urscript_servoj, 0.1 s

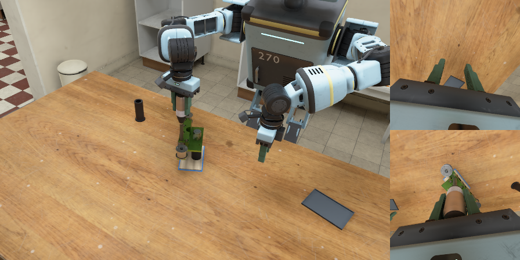R joints 115 22 -79 67 -93 101 -136, 607 -163 276, -1 0 -100, 1 -100 0, 37. L joints 128 22 -117 83 -73 71 -29, 556 127 183, -1 0 -100, -99 -10 1, 44. Torso joints 436. Base. Camera 1327 321 861, -68 -40 -61, -53 85 3
servoj([2.0063, 0.3906, -1.3801, 1.1650, -1.6177, 1.7704, -2.3742]) # right
rq_move(170) # right
servoj([2.2377, 0.3833, -2.0373, 1.4497, -1.2682, 1.2471, -0.5063]) # left
rq_move(152) # left
set_torso([0.436])
set_base([0.000, 0.000, 0.0000])

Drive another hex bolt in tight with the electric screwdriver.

servoj([1.9970, 0.3923, -1.3825, 1.1659, -1.6185, 1.7625, -2.3748]) # right
rq_move(193) # right
servoj([2.2381, 0.3824, -2.0367, 1.4471, -1.2675, 1.2484, -0.5078]) # left
